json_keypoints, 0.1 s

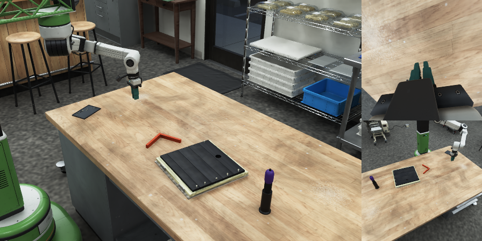R 749 27 91, 3 -1 -100, -13 -99 1, 11. Base. Camera -328 -1723 1077, 55 68 -49, 77 -63 -1
{"arm": {"points": [745.0, 28.4, 210.5, 751.0, 42.1, 90.4, 747.1, 11.3, 90.7]}, "base": [0.0, 0.0, 0.000]}

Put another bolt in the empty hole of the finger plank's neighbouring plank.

{"arm": {"points": [706.5, 71.7, 208.3, 723.6, 82.0, 89.0, 715.4, 52.1, 89.3]}, "base": [0.0, 0.2, 0.000]}
